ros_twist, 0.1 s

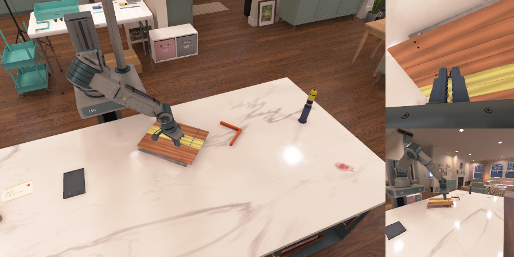R 472 279 90, -1 22 -97, -90 -43 -9, 6. Base. Camera 1300 31 1047, -66 26 -70, 38 92 -1

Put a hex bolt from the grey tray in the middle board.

twist: {linear: {x: 0.021, y: 0.128, z: -0.027}, angular: {x: 0.31, y: 0.18, z: 0.17}}
gripper: {position: 0.000}
cmd_vel: {linear: {x: 0.000, y: 0.000}, angular: {z: 0.00}}
